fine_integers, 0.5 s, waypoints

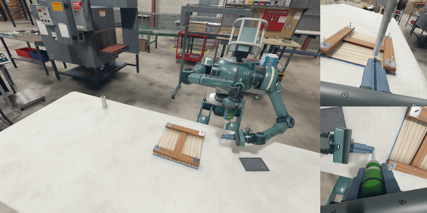R 435 -6 1041, 1 0 -100, 50 -87 0, 31. L 433 4 880, 7 -97 -23, -100 -7 0, 2. Base. Camera 1263 -159 1595, -78 -26 -56, -34 94 4
43498,-596,104083,30359,8054,129,3091,43313,439,87987,14404,-13330,11343,157,0,0,0

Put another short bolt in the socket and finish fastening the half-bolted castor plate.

43169,-672,103302,30359,8044,125,0,43303,437,87991,14402,-13330,11347,10,0,-16,0
